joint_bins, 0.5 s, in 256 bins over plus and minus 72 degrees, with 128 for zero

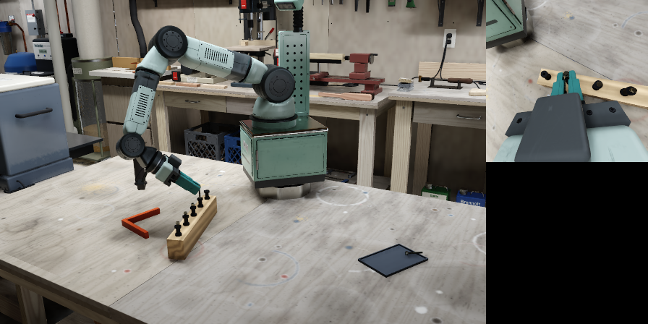R joints 84 62 23 95 2 72 -151, 201 -330 118, 5 78 -63, 100 -8 -2, 11. Camera 1541 -449 627, -93 19 -31, 21 98 -3

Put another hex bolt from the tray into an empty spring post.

128 128 128 128 128 128 128 0
